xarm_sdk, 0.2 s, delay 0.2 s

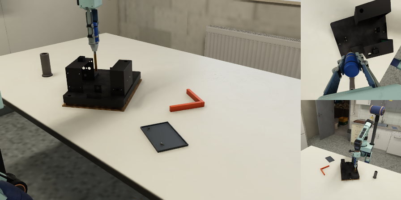R 564 85 200, 0 0 -100, -84 -54 0, 36. Base. Camera -203 -953 514, 66 62 -42, 69 -73 0
arm.set_servo_cartesian([564.4, 84.8, 199.8, 180.0, -0.2, -57.2])
arm.set_gripper_position(220)
base.move(0.0, 0.0, 0.0)

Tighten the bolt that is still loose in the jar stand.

arm.set_servo_cartesian([562.7, 84.5, 189.8, 180.0, -0.1, -57.2])
arm.set_gripper_position(7)
base.move(0.0, -0.2, 0.0)
